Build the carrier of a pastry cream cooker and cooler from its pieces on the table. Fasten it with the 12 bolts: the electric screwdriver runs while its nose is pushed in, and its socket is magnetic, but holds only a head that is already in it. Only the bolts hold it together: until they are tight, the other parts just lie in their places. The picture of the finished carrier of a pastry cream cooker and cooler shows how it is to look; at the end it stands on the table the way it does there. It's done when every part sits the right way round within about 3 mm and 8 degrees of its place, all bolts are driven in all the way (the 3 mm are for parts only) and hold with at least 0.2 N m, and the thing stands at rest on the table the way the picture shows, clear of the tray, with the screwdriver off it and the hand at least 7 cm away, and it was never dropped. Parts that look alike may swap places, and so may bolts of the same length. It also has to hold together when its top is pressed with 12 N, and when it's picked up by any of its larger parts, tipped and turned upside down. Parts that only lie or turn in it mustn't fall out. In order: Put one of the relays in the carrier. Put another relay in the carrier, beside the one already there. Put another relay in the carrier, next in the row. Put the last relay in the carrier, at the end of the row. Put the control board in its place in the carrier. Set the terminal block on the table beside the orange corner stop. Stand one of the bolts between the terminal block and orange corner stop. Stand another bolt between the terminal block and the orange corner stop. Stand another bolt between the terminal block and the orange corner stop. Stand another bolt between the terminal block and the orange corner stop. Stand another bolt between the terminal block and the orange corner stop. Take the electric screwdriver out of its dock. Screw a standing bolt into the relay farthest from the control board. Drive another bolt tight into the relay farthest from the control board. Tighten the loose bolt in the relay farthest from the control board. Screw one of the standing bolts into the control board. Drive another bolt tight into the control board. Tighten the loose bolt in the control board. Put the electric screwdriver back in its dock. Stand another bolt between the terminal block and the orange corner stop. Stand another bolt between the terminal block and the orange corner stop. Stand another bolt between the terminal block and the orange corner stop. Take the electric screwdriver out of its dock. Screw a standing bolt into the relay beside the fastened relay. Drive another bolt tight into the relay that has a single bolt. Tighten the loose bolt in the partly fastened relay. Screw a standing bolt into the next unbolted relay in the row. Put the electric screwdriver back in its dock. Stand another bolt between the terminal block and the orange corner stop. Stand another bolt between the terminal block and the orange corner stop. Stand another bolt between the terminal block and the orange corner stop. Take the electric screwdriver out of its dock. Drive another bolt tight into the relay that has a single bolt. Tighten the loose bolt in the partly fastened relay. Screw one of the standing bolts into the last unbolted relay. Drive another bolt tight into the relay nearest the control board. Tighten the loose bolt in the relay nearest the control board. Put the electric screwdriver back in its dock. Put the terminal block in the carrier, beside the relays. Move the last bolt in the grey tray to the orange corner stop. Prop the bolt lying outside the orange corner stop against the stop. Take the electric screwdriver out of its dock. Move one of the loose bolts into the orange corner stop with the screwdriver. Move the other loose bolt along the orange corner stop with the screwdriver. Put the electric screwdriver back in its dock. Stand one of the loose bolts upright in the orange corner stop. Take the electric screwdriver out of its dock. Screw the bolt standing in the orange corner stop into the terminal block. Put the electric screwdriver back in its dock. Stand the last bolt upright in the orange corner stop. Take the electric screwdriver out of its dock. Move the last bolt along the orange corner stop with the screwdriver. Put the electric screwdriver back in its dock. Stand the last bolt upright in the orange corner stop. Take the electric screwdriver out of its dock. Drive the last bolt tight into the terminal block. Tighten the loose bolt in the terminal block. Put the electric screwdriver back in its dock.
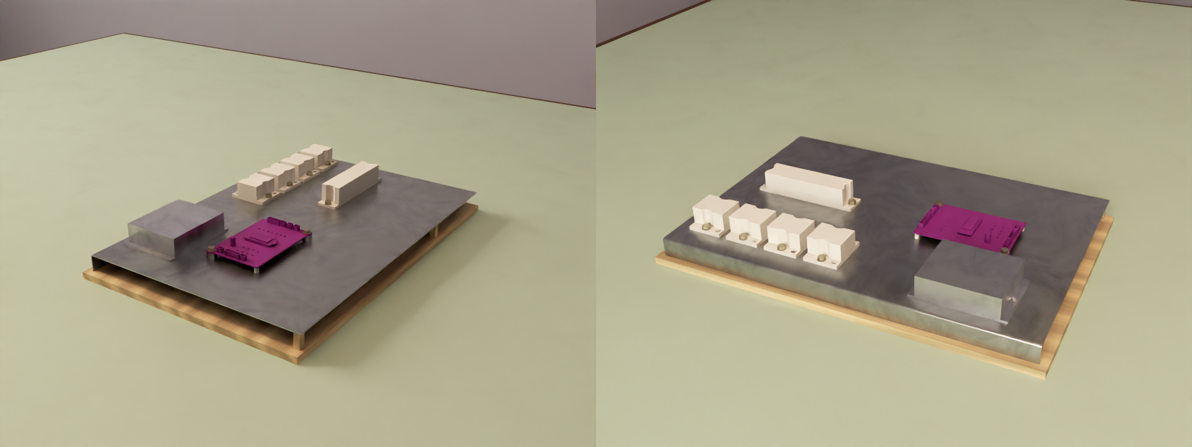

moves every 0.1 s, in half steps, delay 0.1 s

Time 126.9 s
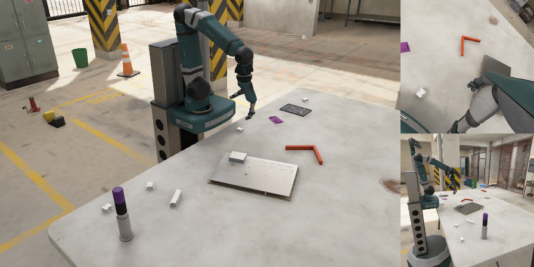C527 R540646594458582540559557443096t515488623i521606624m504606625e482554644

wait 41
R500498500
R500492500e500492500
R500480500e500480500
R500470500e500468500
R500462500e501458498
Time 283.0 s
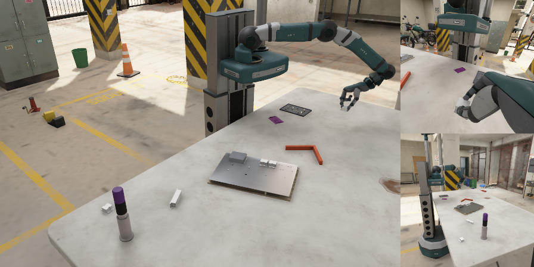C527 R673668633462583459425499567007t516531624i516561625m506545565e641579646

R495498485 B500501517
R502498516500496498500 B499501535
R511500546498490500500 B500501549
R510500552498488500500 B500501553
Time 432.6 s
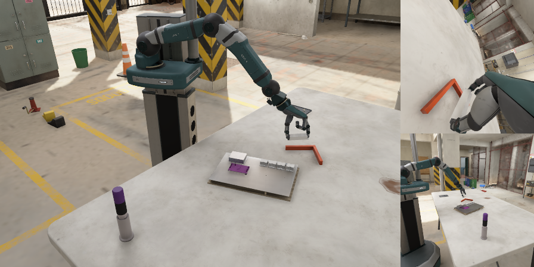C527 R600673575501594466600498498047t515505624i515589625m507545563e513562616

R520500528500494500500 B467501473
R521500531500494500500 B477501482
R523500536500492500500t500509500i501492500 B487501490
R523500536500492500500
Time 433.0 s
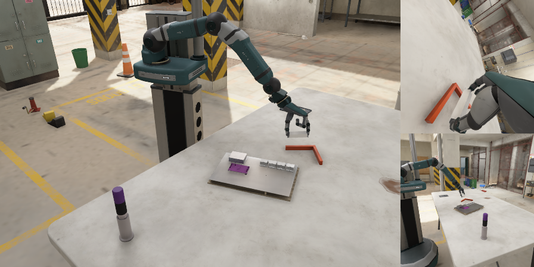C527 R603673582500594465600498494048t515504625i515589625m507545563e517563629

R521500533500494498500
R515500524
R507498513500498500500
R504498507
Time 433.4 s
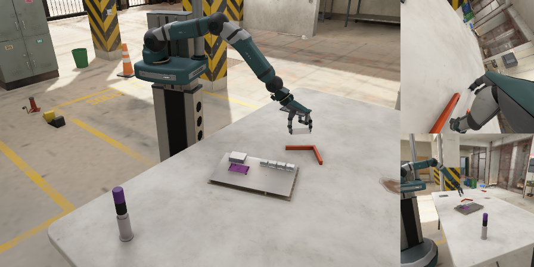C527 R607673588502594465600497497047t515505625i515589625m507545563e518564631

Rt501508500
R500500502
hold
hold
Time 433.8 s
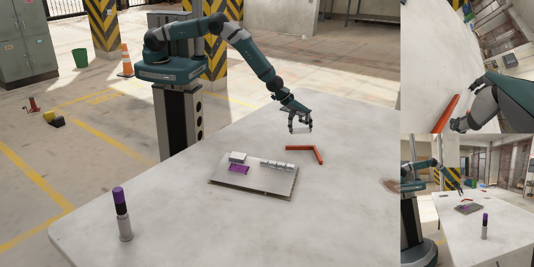C527 R607673588501594465600498498047t515505624i515588625m507545563e518564631

R500500502
R500500500 B500500500
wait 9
Ri500492500
hold
hold
hold
hold
R498516498
R497542495500502498500
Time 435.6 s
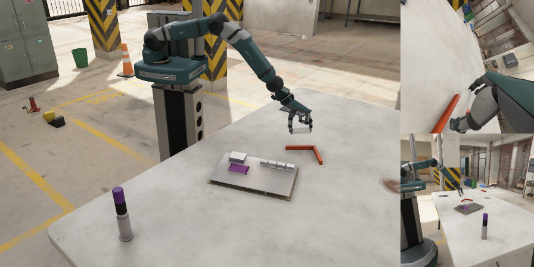C527 R607673588501594465600498498047t516505624i515588625m507545563e518564631

R498558492
R498560492500502498500
R499546496
R500532498500502498500
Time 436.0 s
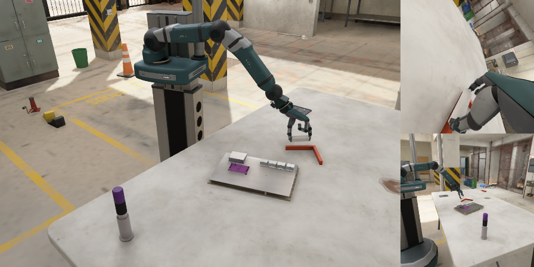C527 R607684587502594465600497497047t516505624i515588625m507545563e520573630

R500518500
hold
hold
hold
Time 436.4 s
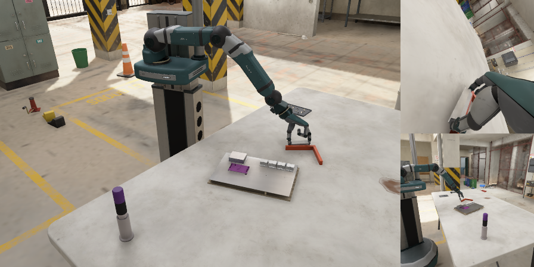C527 R607689587502594465600496496047t516505624i515588625m507545563e520577630

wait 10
Rt501508500i500493500
R498502500t501507500i500494500m500500501
R498506498t501506500i500495500
R498508498t500505500m500499502
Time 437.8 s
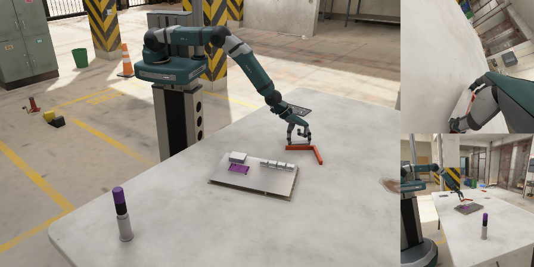C527 R607689587503594465600496496047t516505624i515588625m507545563e520577630

R498508500i501496501m500499502
R498508500m500499502
R498508500m500500502
Ri500495500m500500502
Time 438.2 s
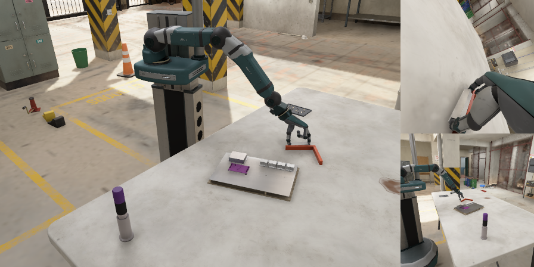C527 R606691586502594465600496496046t516506624i515589626m507544565e520579629

hold
Rt500503500
Rm500500501
hold
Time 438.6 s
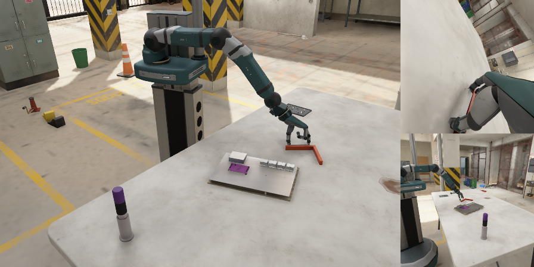C527 R606691586502594465600496496046t516506624i515588625m507544567e520579629

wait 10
R500502502
hold
R500502500
hold
hold
hold
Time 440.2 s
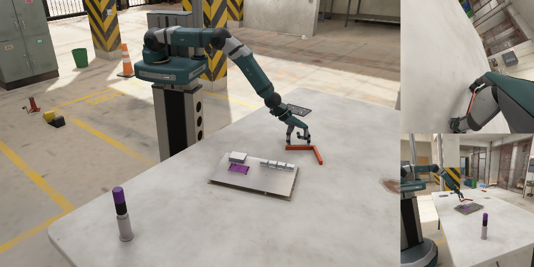C527 R606691586502594465600496496046t516506624i515588625m507544568e520579629

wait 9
Ri500496500
Rt500502500i500498500
R500500502t500499500i500501500
R500498502t500497500i500502500
Rt500496500i500504500
hold
R500498500
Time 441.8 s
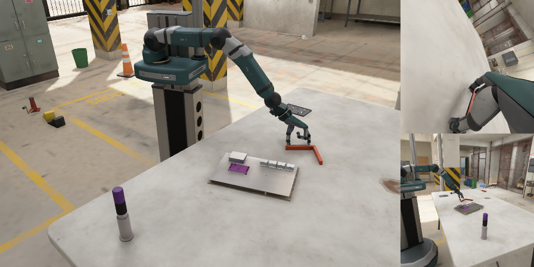C527 R606691586502594465600496496049t516504624i515591625m507544568e520579629

hold
Rt500499500
Rt500493500i500506500m500500503
R500498502m500499505
Ri500504500m500499505
R500498500t499498500m500500504
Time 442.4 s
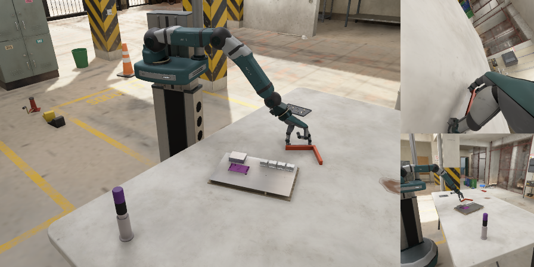C527 R606691586502594465600496496059t516497624i515598625m507544570e520579629

hold
hold
hold
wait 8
R500492500
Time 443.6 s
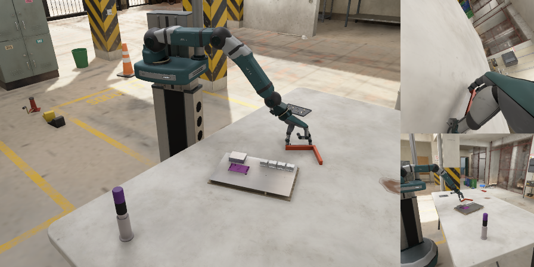C527 R606691586502594465600496496061t515495624i515598625m507544574e520579629

R498478500
R496466501505506497500
R490462500517520495500
R482466500529534490500
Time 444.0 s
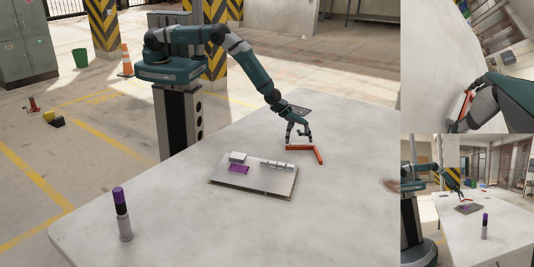C527 R605685587502596471599494489061t515495624i515598625m507544574e519572629

R477470498535542489500
R473474499538548486500
R472476502538550486500
R472478502536548487500
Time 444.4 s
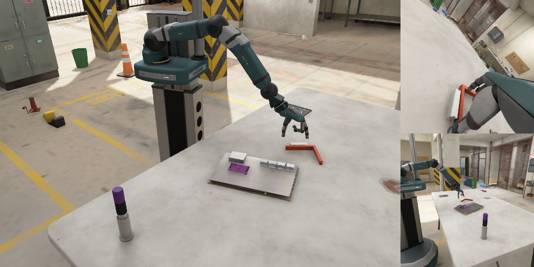C527 R600679588507600496588492454061t515495624i515598625m507544574e517564628

R472480502534546487500
R476484501529540490500
R484486499521528494500
R490492500513518495500
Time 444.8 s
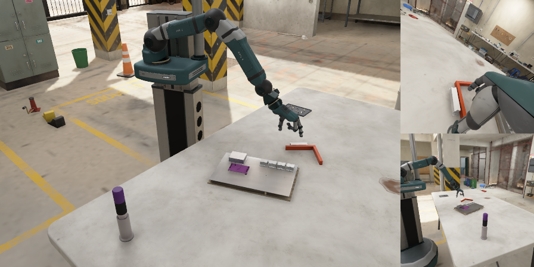C527 R596676589515598513572498431061t515495624i515598625m507544574e515559627

hold
R498500500502502500500
hold
hold
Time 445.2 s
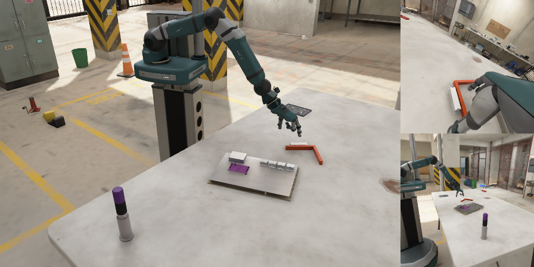C527 R595675589518597517568500426061t515495624i515598625m507544574e514557627

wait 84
Ri500501500
Rt500498500i500503500
Rt500495499i500505499
Rt500494499i500505499
Rt500495499i500504499
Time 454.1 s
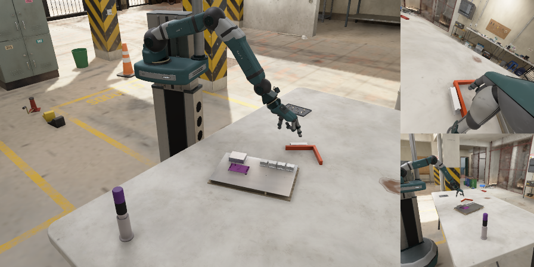C527 R595675589518597517568500426066t515492624i515602625m507544574e514557627

hold
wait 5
Rt500511501i500494501
Rt500516500i500488501
Rt500515499i500487501
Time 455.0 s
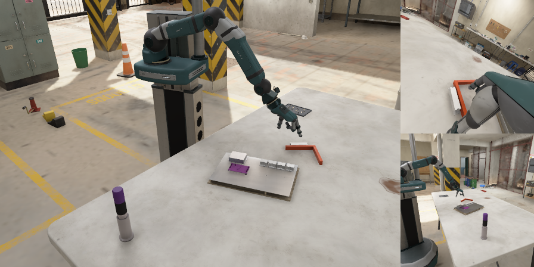C527 R595675589518597517568500426064t515493624i515601625m507544574e514557627

Rt500511494
Rt500511487i500491490
Rt501511484i501489484
Rt501511488i501489483
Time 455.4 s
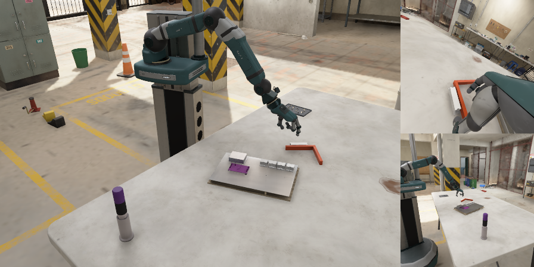C527 R595675589518597517568500426039t515511616i515585622m507544574e514557627

Rt501512494i501491490
Rt501510498i501490496
Rt501512499i501490499
Rt501507500i501488500
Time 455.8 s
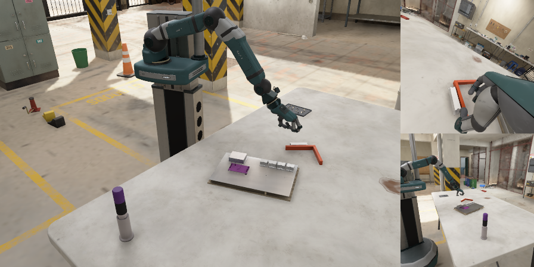C527 R595675589518597517568500426017t517525607i517570608m507544574e514557627

Ri502489500
Rt501502500i501495500
Rt500504500i500496500
Rt500499499i500497499
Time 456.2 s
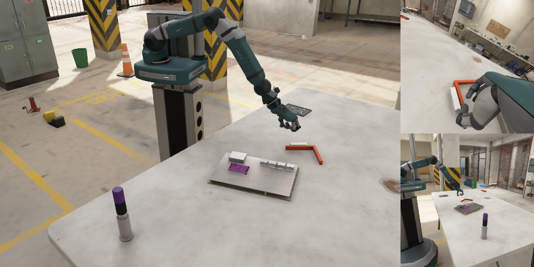C527 R595675589518597517568500426007t518531607i518561608m507544574e514557627

Rt500503497i501491496m500500498
Rt501510493i503486492m500500497
Rt502515492i503484491m500500497
Rt502512494i502491495m500500497
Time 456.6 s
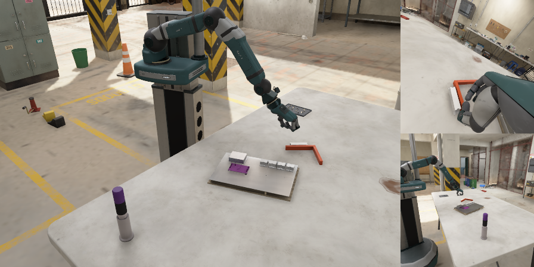C527 R595675589518597517568500426000t518538602i521550603m507544571e514557627

Rt499497504i498509506m500500503
Ri498509505
Rm500499503
Rm500500501
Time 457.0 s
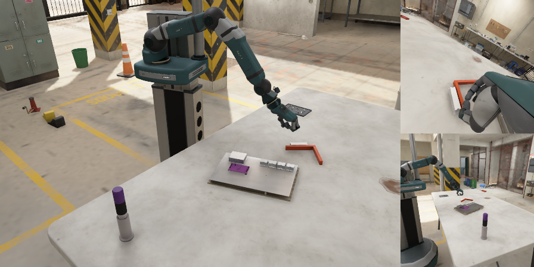C527 R595675589518597517568500426000t517536606i518558608m507544574e514557627

Rt500499501
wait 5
R489500515
R476502535504502497500
R462502556505502493500
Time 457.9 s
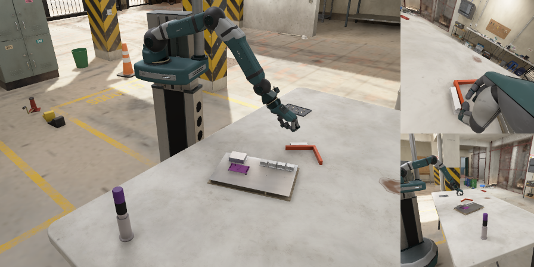C527 R594675590518597517568500427001t517535607i518559608m507544574e514557627

R453502573505502493500
R447502580507502493500
R442502579507502495500
R440502579505500495500
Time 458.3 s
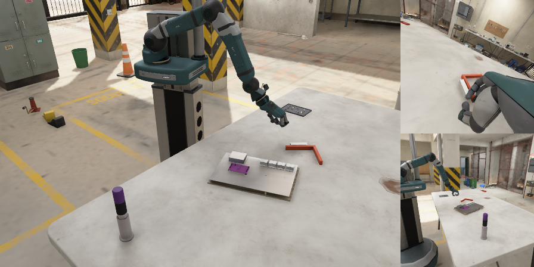C527 R583675606524595520566499425001t517535607i518559608m507544574e513547633

R440500579505500495500
R440504579507500495500
R440510575507500495500
R444518568505498495500
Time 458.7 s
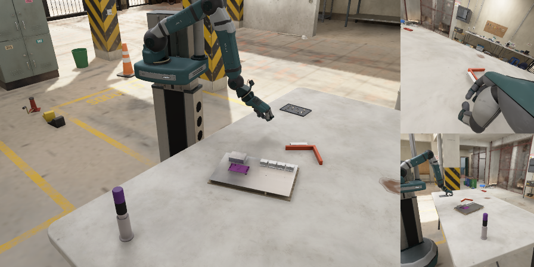C527 R571676621528593524566499425001t517535607i518559608m507544574e512544638

R452528557505500495500
R464532544505500497500
R473528530504500499500
R485518517
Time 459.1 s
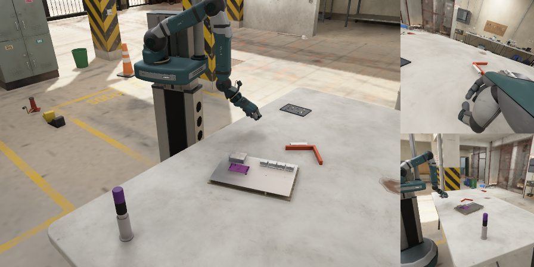C527 R560682634531591528566500425001t517535607i518559608m507544574e516548641

hold
hold
R500500500
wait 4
R497500496 B495500491
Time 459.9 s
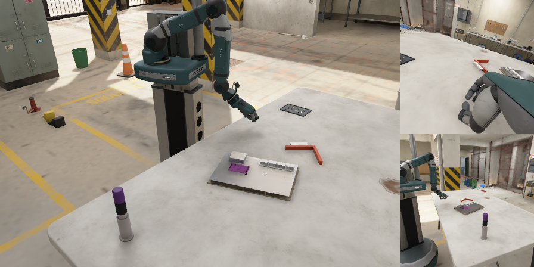C527 R559683635531591528566500425001t517535607i518559608m507544574e516549641

R493500483500504500500 B485500475
R483500467500510500500 B474501457
R476500458500512500500 B466502445
R474498459500512500500 B462502440
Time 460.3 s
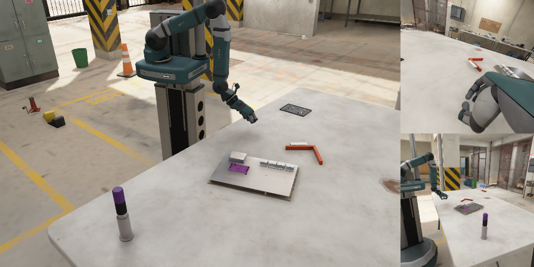C527 R555683627535591524555500417001t517535607i518559608m507544574e514549639

R479500473500508500500 B463502441
R490500491 B468502448
R504500505500498500500 B476501462
R520500519500492500500 B487500481
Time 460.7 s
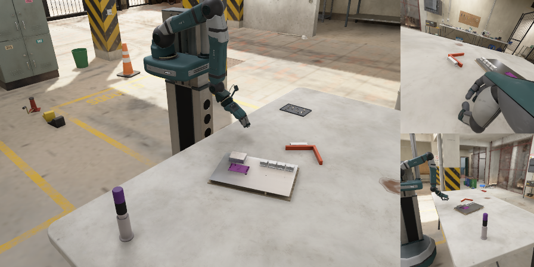C527 R549683620539591516537500407001t517535607i518559608m507544574e513549639

R534500532500488500500 B494500495
R534500534500488500500 B491500500
R524500528500492500500 B481500500
R515500519500496500500 B470500500
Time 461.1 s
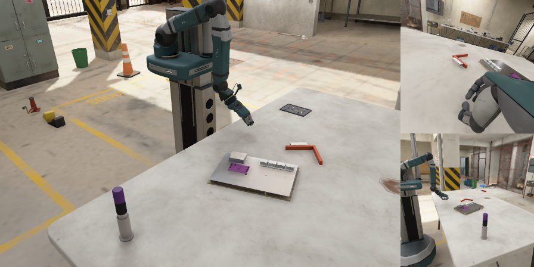C527 R557683627538591518542500409001t517535607i518559608m507544574e520549647

R508500511500498500500 B461500501
B453500501
B446500500
B441500500
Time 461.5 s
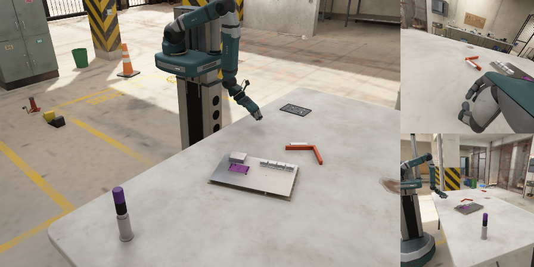C527 R569683640538591519543501410001t517535607i518559608m507544574e530549658

B436500500
B434500500
R500498500 B432500500
B432500500
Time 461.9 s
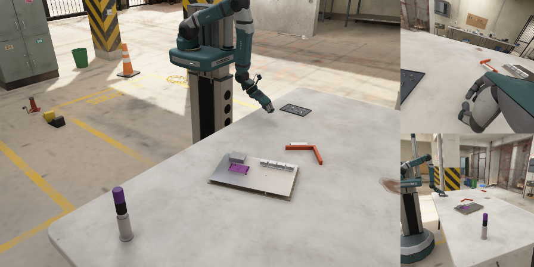C527 R587683661538591519543501410001t517535607i518559608m507544574e548549678

B434500500
B438500500
R499500498 B443500500
B449500500
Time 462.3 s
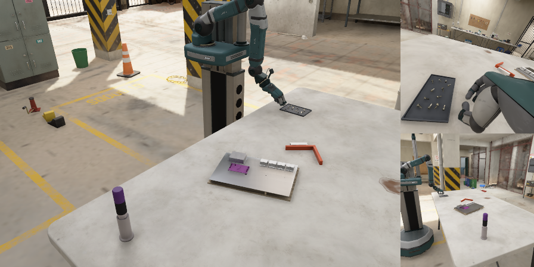C527 R607683682538591519543501410001t517535607i518559608m507544574e568549699

B456500500
B465500500
B474500500
B484500500
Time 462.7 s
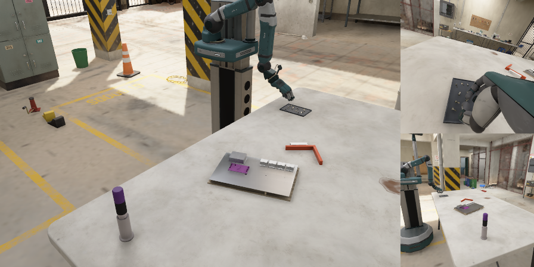C527 R620683696538591518543500410001t517535607i518559608m507544574e581549714

B493500499
hold
hold
hold
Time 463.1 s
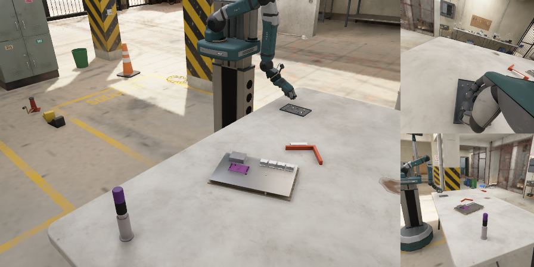C527 R623683699538591518543501410001t517535607i518559608m507544574e584549717

hold
hold
hold
hold
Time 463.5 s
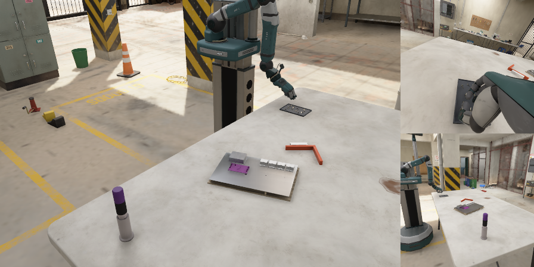C527 R623683699538591518543501410001t517535607i518559608m507544574e584549717

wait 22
R497502499
R486512491498502501500
R479522486498504501500
R480526488
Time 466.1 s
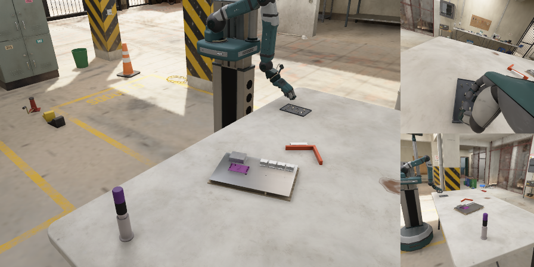C527 R621685698538591517542500409001t517535607i518559608m507544574e584551715

R486522491501502502500
R493512495501502502500
R496504497
hold
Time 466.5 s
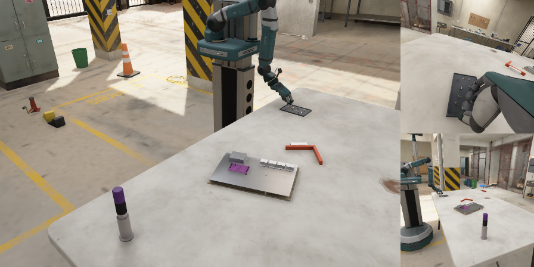C527 R619689696537591517540501409001t517535607i518559608m507544574e584554713

hold
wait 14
R505502502500498500500
R516504505498496501500
R522510507498494501500
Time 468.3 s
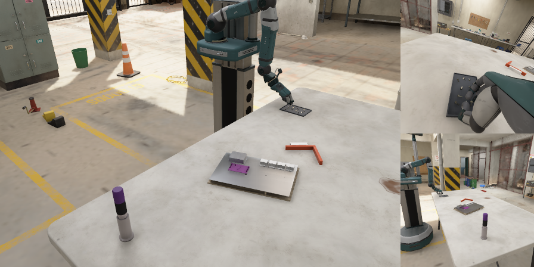C527 R620689696537591517542500409001t517535607i518559608m507544574e584554713

R517516507
R510518506500496500500
R505518502
R503518501
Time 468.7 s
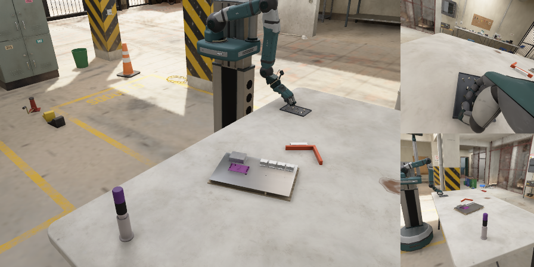C527 R623693698536592518544500410001t517535607i518559608m507544574e586558714

R500516500500500500500
R498512501
hold
hold
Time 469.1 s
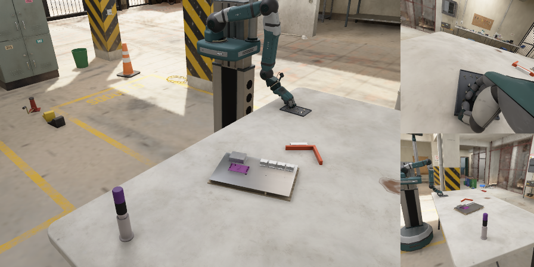C527 R623696698536592518544500410001t518535606i518559608m507544574e587560713

hold
hold
hold
Rt500499500
hold
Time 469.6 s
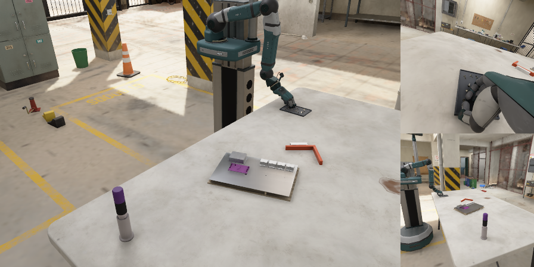C527 R623696698536592518544500410001t518535606i518559608m507544574e587560713

hold
hold
hold
Rt500499501
